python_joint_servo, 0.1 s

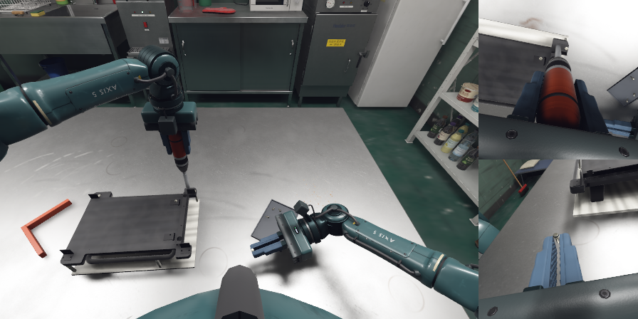R joints 30 36 -62 78 -50 63 -106, 362 -42 835, -25 93 -26, 97 26 0, 6. L joints 84 29 -84 77 -96 92 49, 547 153 1003, 0 1 -100, 3 -100 -1, 34. Torso joints 453. Base. Head 0 44. Camera 111 0 1385, 72 0 -69, 0 -100 0
right.servo_j([0.527, 0.628, -1.084, 1.369, -0.877, 1.099, -1.842])
right.gripper.move(0.006)
left.servo_j([1.474, 0.503, -1.470, 1.340, -1.667, 1.607, 0.861])
left.gripper.move(0.034)
torso.move(0.453)
base.move(0.000, 0.000, 0.000)
head.move(0.001, 0.767)

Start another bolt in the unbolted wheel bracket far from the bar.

right.gripper.move(0.005)
left.servo_j([1.475, 0.500, -1.469, 1.336, -1.667, 1.608, 0.886])
left.gripper.move(0.024)
